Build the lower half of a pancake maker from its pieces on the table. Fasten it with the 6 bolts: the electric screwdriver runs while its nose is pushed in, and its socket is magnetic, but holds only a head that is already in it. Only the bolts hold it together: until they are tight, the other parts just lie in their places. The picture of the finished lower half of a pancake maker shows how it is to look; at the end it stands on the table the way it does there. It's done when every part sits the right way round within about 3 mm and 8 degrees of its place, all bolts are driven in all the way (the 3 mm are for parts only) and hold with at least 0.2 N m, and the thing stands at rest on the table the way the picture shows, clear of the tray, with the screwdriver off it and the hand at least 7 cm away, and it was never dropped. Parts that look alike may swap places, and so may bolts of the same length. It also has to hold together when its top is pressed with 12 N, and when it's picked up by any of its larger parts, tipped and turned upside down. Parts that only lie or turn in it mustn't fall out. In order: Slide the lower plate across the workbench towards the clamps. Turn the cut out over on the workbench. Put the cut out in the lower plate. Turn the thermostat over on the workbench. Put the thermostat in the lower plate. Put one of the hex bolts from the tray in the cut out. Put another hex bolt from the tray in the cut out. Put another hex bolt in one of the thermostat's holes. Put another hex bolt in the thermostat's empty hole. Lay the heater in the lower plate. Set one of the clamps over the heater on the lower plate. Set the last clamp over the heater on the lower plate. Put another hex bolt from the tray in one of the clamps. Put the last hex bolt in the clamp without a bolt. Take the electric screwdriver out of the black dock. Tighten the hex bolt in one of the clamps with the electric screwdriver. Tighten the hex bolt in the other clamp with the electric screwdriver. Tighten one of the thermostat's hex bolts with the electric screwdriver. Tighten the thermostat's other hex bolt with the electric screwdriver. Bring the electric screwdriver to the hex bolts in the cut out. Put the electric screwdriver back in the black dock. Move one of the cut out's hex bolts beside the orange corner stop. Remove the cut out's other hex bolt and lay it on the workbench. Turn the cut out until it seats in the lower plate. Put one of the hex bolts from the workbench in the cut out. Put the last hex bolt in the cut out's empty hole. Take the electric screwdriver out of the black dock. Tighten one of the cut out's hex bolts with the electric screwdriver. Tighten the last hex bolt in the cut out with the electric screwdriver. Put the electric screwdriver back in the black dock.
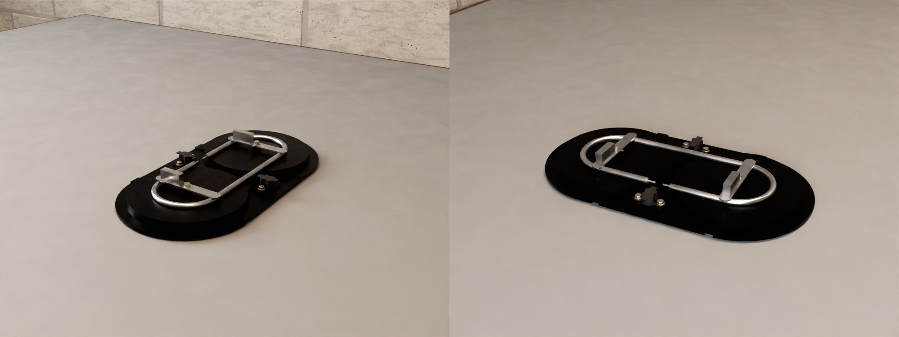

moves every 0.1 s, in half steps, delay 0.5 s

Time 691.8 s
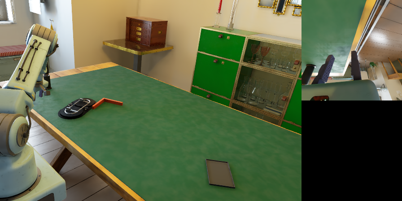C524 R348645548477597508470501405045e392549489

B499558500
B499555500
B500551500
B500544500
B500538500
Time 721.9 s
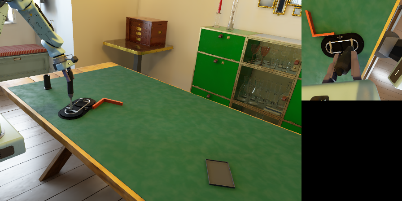C524 R406610534538592491478499402028e364505485

hold
R502508498
hold
hold
R500506500
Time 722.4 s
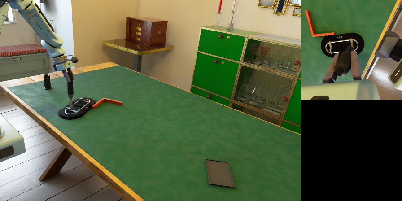C524 R406610534538592491478499402028e364505486

R500508500
hold
hold
hold
hold
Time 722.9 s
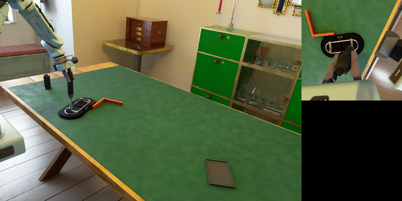C524 R406611534538592491478499402028e365505486

hold
hold
hold
Re512504501
hold
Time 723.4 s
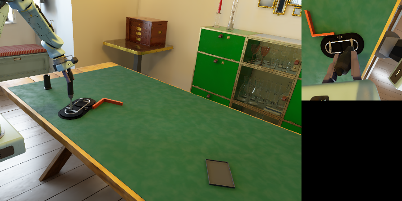C524 R406611534538592491478499402028e364505486

R502508498
hold
hold
hold
R502508498
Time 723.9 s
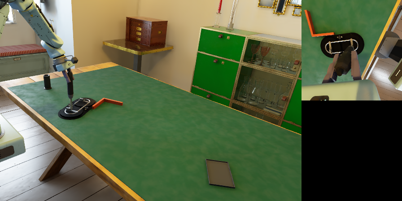C524 R406611534538592491478499402028e365505486

hold
hold
R500508500
hold
hold
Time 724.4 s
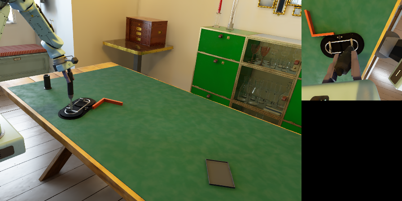C524 R406611534538592491478499402028e366505486

R502508498
hold
hold
hold
hold
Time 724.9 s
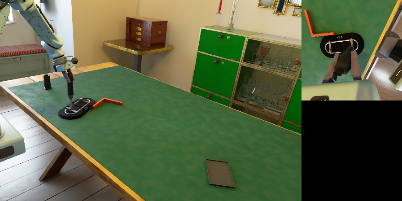C524 R406611534538592491478499402028e366506486

hold
hold
hold
hold
hold
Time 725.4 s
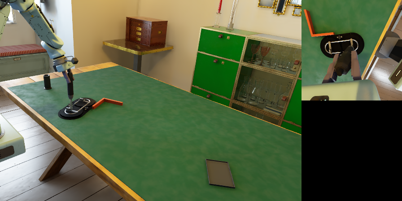C524 R406611534538592491478499402028e366506486

hold
hold
hold
hold
hold
hold
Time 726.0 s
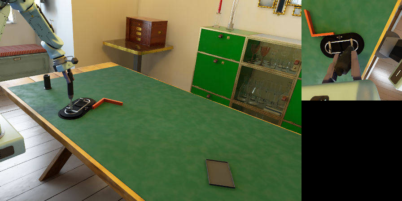C524 R406611534538592491478499402028e366506486

R502504498
R506498499500500502500
R510498497501500506500
R515502496501500508500
R519504494503500510500
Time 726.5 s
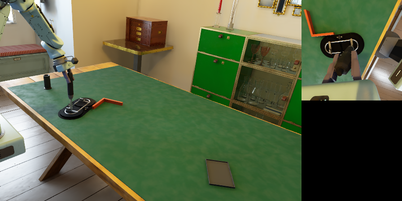C524 R406611534538592491478499402028e366506486

R521506490505500513500
R525506491504500515500
R525506491504500517500
R527508491504500517500
R527508491504500517500
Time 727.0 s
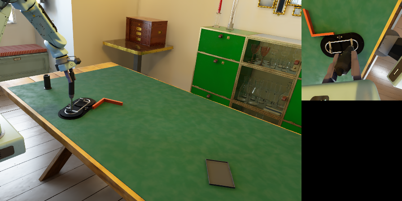C524 R409611533533594492478499402028e368505484

R525508491504500517500
R525510491504500515500
R521508492503500512500
R519506494503500510500
R513504493501500506500
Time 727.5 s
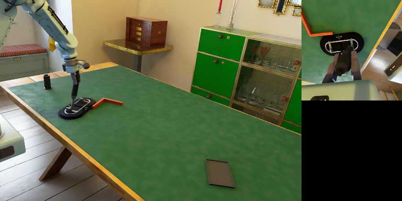C524 R415612531516599498479501402028e376506480

R508502497500500502500
R504500498
R502494498500500500500
R502488498
R500486500
